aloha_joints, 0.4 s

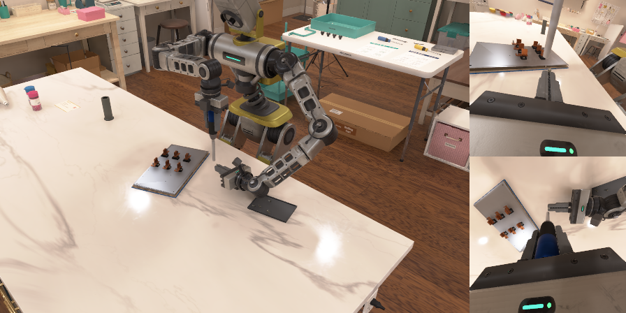R joints 95 -11 -83 75 -86 97 -99, 372 136 1001, -1 0 -100, -10 99 0, 31. L joints 46 57 -87 83 -11 63 -127, 360 149 819, -9 -99 -13, -100 9 1, 2. Torso joints 392. Base. Camera 1246 1035 1683, -62 -56 -54, -67 74 0
[0.798, 1.003, -1.523, 1.455, -0.200, 1.108, -2.215, 0.02, 1.660, -0.188, -1.452, 1.311, -1.496, 1.697, -1.735, 0.28, 0.392, 0.000, 0.000, 0.000]

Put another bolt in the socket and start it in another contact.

[0.797, 1.003, -1.522, 1.454, -0.199, 1.109, -2.216, 0.00, 1.638, -0.196, -1.466, 1.310, -1.509, 1.678, -1.801, 0.00, 0.392, 0.000, 0.000, 0.000]
